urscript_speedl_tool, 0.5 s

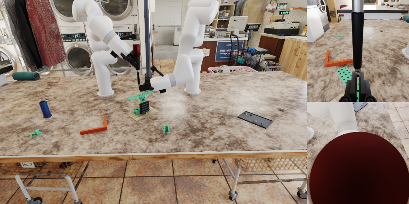R -105 211 899, 70 71 -11, -15 -1 -99, 29. L -66 358 898, -97 23 -5, -5 0 100, 3. Camera 525, -1 45 89, 100 3 0

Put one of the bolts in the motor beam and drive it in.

speedl(in_tool([0.000, 0.000, 0.000, 0.00, 0.00, 0.00]), a=5) # right
rq_move(255) # right
speedl(in_tool([0.012, -0.002, -0.002, 0.00, 0.00, 0.00]), a=5) # left
rq_move(255) # left
